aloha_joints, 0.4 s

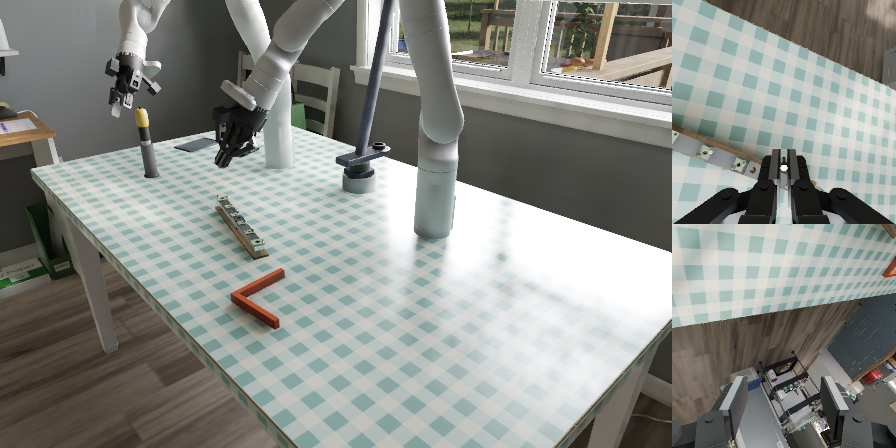R joints -27 20 9 111 -61 62 -100, 525 -375 1026, 49 55 -68, -27 83 48, 59. L joints 46 15 8 121 5 12 -60, 453 31 968, 45 -29 -84, 18 -90 41, 5. Camera 981 1032 1339, -59 -68 -44, -76 65 -1
[0.795, 0.258, 0.136, 2.106, 0.090, 0.217, -1.046, 0.06, -0.479, 0.349, 0.160, 1.943, -1.059, 1.083, -1.741, 0.69]

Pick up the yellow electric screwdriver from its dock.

[0.533, 0.337, -0.027, 2.108, 0.131, 0.316, -0.677, 0.00, -0.482, 0.316, 0.156, 1.870, -0.899, 1.096, -1.520, 0.69]
